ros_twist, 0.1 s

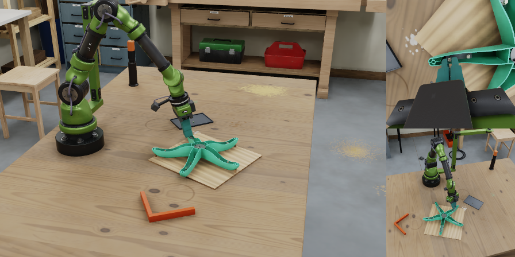R 375 104 48, 19 11 -98, 52 -85 0, 6. Camera 788 -1380 809, -23 87 -44, 97 25 -1

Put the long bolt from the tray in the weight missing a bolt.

twist: {linear: {x: -0.002, y: -0.007, z: 0.002}, angular: {x: -0.03, y: -0.03, z: 0.03}}
gripper: {position: 0.000}
